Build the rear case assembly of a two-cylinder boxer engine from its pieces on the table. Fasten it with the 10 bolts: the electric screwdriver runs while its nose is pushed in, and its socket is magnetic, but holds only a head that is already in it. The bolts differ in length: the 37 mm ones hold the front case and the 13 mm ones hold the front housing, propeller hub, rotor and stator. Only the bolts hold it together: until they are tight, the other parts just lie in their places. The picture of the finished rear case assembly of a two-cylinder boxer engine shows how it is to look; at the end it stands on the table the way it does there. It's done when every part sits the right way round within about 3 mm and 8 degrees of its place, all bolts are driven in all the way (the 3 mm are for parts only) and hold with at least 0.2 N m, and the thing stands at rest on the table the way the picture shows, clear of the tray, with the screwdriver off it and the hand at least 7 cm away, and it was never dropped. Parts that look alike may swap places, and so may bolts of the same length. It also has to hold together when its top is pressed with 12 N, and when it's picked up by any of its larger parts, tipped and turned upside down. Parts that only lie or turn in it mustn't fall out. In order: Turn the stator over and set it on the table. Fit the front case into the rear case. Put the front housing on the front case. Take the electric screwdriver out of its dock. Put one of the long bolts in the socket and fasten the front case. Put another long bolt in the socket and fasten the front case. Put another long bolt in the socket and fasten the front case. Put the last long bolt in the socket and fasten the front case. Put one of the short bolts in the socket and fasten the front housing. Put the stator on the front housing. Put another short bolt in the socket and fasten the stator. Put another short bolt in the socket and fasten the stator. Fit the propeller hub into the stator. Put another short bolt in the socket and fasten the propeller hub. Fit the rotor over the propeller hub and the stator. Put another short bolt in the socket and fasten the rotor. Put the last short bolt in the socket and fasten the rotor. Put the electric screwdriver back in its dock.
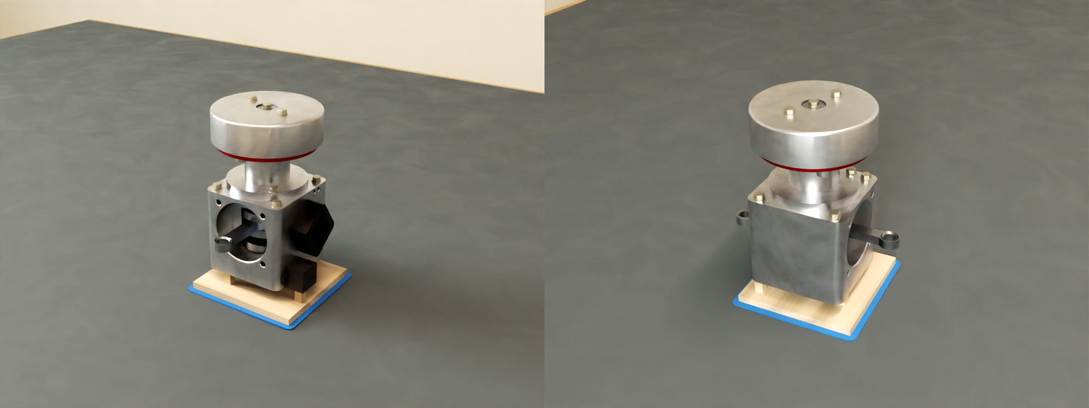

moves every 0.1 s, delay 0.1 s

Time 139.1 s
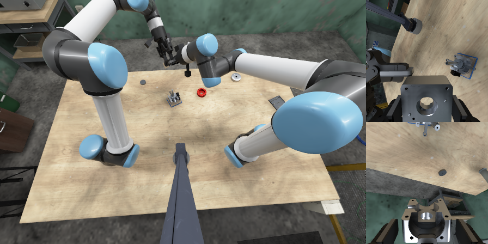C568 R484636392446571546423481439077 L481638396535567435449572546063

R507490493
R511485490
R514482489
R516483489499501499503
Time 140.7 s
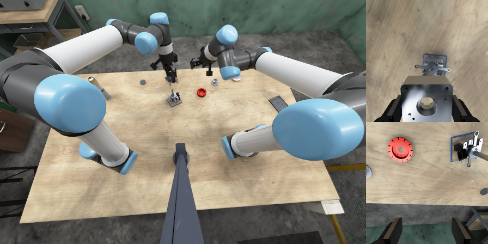C568 R523651398472590533406481472068 L482657379508598481450521584063

R532529514490509494500 L502518488513503504500
R532530513490510494500 L501512493507502502500
R531529514491510494500 L500506497
R532529514491509494496
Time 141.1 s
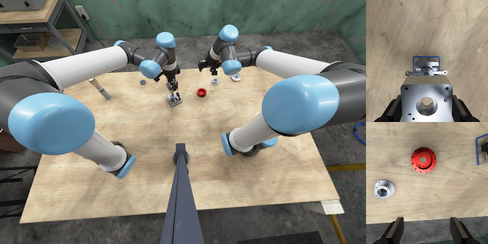C568 R538664404483596521402485488064 L482665374501600500454500589063

R532529514491509494500
R531530514491510494500
R529528513491509495500
R526524512492508495500
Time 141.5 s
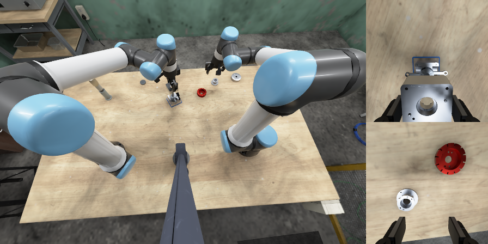C568 R552678410494599509400493504060 L483666374501600501454500589063

R519517509494506496500
R511510505497503498503
R505505502499501499503
R502502501500501499503
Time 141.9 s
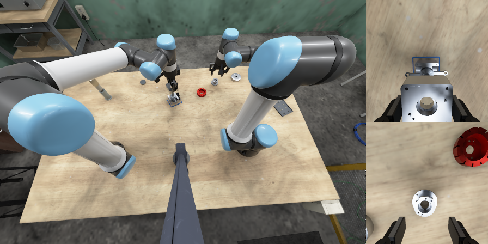C568 R560686414499600500401499513060 L482666374501600501454500589063

R500500501500500499495
R500499500
R500500500500500500500
hold
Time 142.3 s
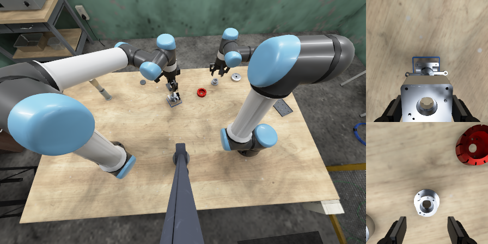C568 R561686414500600499401500514057 L482666374501600500454500589063

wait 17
L500500500
L500503500
L499508499
L499513499
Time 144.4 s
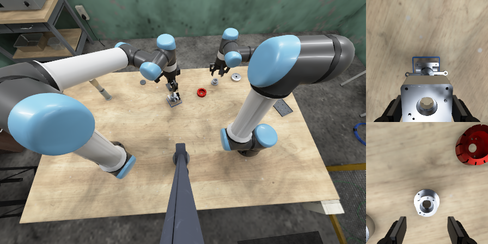C568 R561686414500600499401500514057 L483666374501600501454500589063

L499517500501500501500
L499518500
L500518500
L501518500
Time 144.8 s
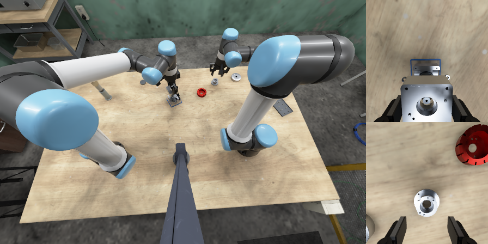C568 R561686414500600499401500514057 L482673374500600501454499589063

L501518500
L500513500
L499509500
L500505500
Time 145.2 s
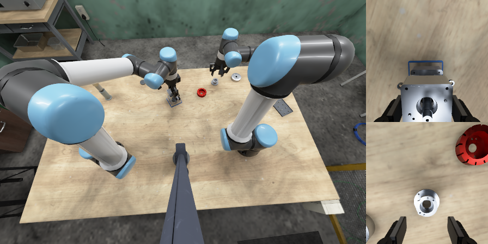C568 R561686414500600499401500514057 L482681374500600501454499589063

L500503500
L500501500
hold
hold
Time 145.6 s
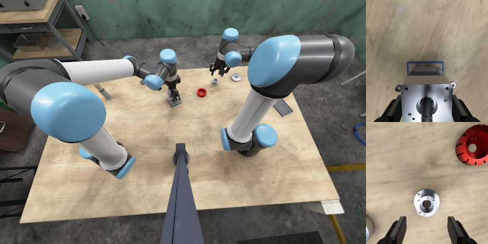C568 R561686414500600499401500514057 L482683374500600501454499589063

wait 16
L500500500
L500502500
L500504500
L500505500
L500504499
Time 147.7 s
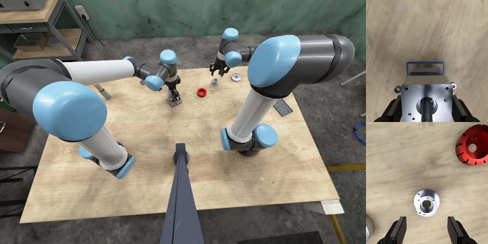C568 R561686414500600499401500514057 L482684374500600501454499589063

L500504500
L500505500
L500505500
L501505500
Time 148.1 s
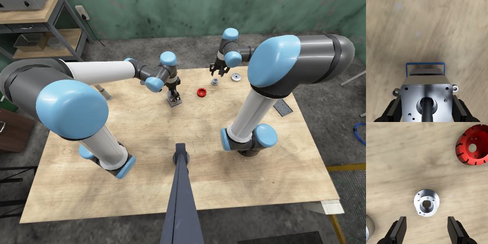C568 R561686414500600499401500514057 L482686374500600501454499589063

L500505500
L500505500
L500505500
L500504500
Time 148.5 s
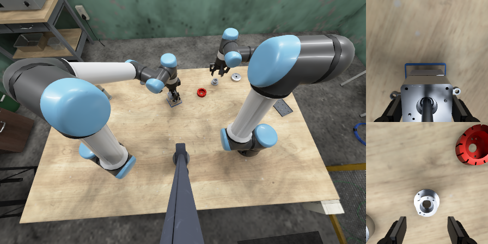C568 R561686414500600499401500514057 L482689374500600501454499589063

L500500500
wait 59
R500504500
R500510500
R500517499
R500523499
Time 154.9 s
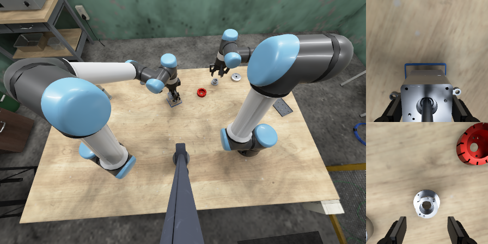C568 R561688414500600499401500514057 L482689374500600501454499589063

R500525499
R501521499
R500513500
R500507500
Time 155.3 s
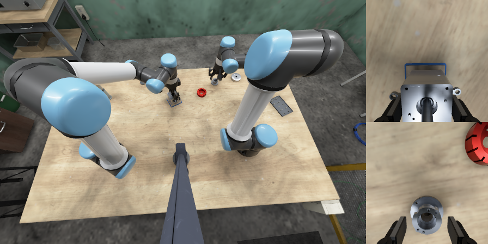C568 R561698414500600499401500514057 L482689374500600501454499589063

R500503500
hold
hold
R500500500500500500474
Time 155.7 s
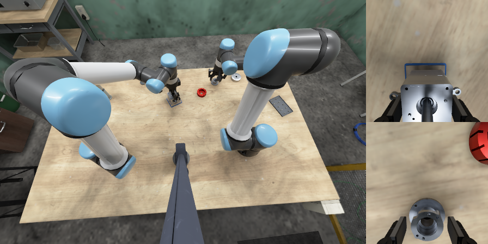C568 R561700414500600499401500514057 L482689374500600501454499589063

hold
hold
hold
hold
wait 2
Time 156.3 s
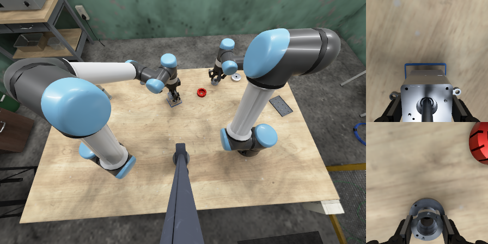C568 R561700414500600499401500514040 L482689374500600501454499589063

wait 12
L500500500500500500517
R500498500
R500495500
R498489499 L500497500
R496484498500499500500 L500494500
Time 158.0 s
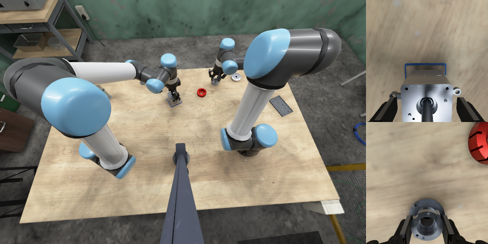C568 R561699414500600499401500514040 L482689374500600501454499589080

R490482495500497500500 L499487500
R482481491500496500500 L498479500500499500500
R474482487500494500500 L493472501500497500500
R468484484500493500500 L486470501499495500497
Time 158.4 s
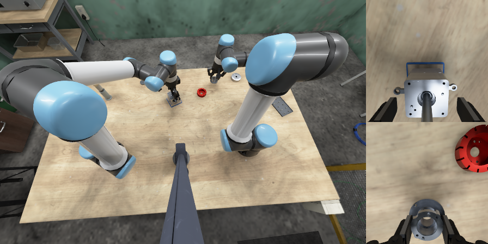C568 R556691412500600500401500510040 L482683374500600501454499589080

R464486482500492500500 L479468501499492500500
R462486481499491500500 L474465501500490500495
R462486481499491501500 L470463502500489500500
R464485481500492501500 L468463502499488500500
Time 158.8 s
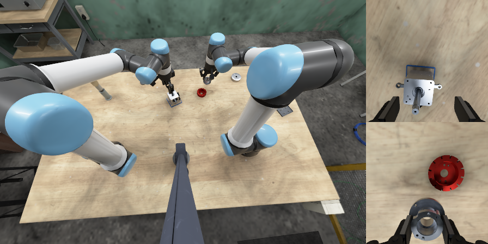C568 R541685404501600500400501498040 L473669374500600501444499583075

R464485481500492501500 L467464502499488501500
R462485481499492500500 L468464502499488501496
R462485481499492500500 L466468502499488501500
R463485482500491501500 L463474502499488501500
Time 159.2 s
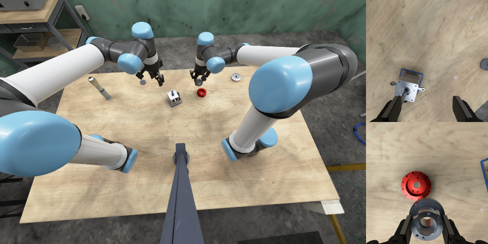C568 R525678395500600499401500485040 L459653375501600501430500572071

R463486481500491501500 L460483503500488501500
R462486480499492500500 L457491503500488501496
R462486481499492500500 L455497502499489501500
R463487482500492501500 L453500503499489500500
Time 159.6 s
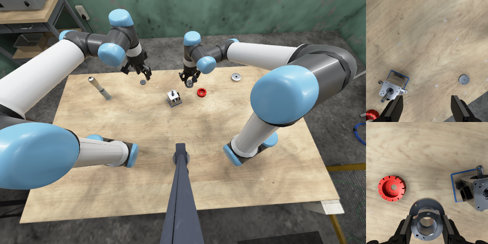C568 R508672387501600500404500472040 L442644376500600501418500558067

R463486482500491501500 L451501503500488500500
R463486483500491500500 L452500503500488501496
R467489485499493500500 L453500503499488501500
R473494486499494501500 L451500502499488501500
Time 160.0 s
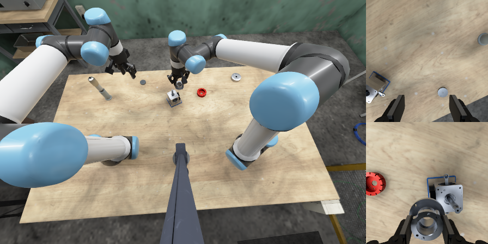C568 R492666379501600500408501460040 L421644377501600501410500543063

R482499490500496501500 L451500502500488501500
R490502495500498500500 L451500503500488501497
R495503498 L451500504500488501500
L451500504500488501500
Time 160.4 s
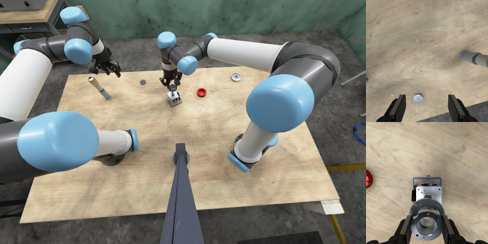C568 R483665374501600499411500454040 L399644378501600501403501525060

R500500500500500501500 L452501503500489501500
L453502502499489501496
L456501502500489501500
L458501502500490501500
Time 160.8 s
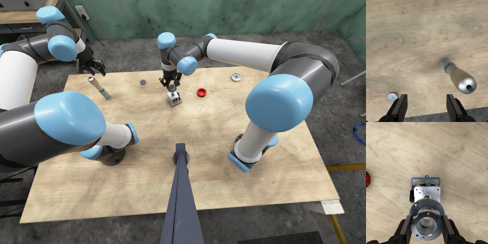C568 R482665374500600499411499454040 L378644380501600500400501508056

L467501502500492501500
L478501502500494501500
L488500501500497501500
hold
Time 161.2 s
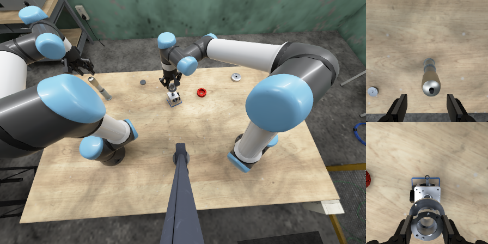C568 R482665374500600499411499454040 L364645380501600501400501495056

hold
hold
hold
hold
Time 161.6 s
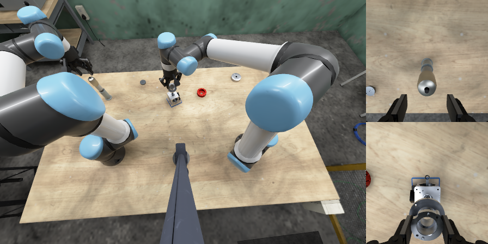C568 R482665374500600499411499454040 L363645380500600500400500494056

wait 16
R500504500
R500509499
R500514499
R500518500
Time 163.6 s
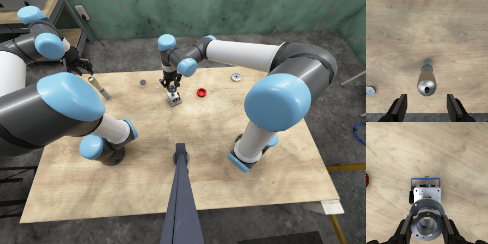C568 R482668374500600499411499454040 L363645380500600500400500494056

R500520500
R500520499
R500516499501500500500
R500513500
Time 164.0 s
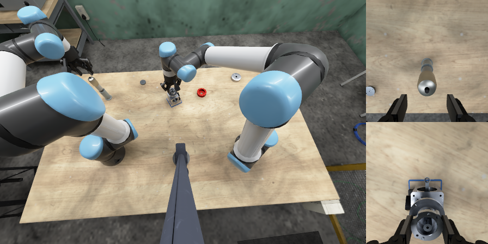C568 R482677374500600499411500454040 L363645380500600500400500494056

R500508500
R500504500
hold
hold
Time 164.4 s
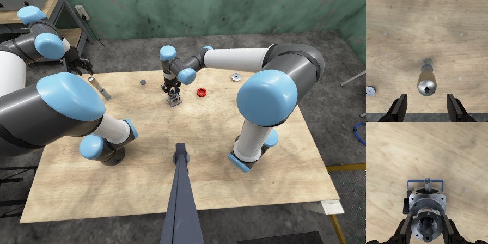C568 R482680374500600500411500454040 L363645380500600500400500494056

R500500500
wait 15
R500501500
R500502500
R499503500
R499504500
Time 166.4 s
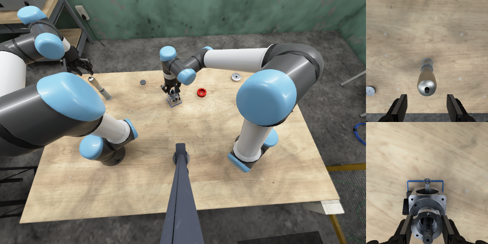C568 R482680374500600500411500454040 L363645380500600500400500494056

R500503500
R500500500
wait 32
R500500500500500500517
hold
hold
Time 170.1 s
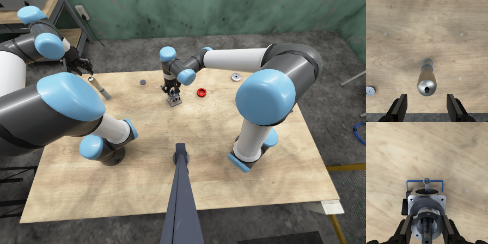C568 R482681374500600500411500454042 L363645380500600500400500494056

hold
R500498500
R501494500
R502488500
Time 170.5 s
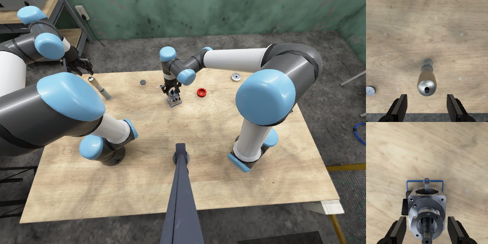C568 R482681374500600500411500454058 L363645380500600500400500494056

R503482500
R510478499500500500503
R520478499500501500503
R530481499499502500492
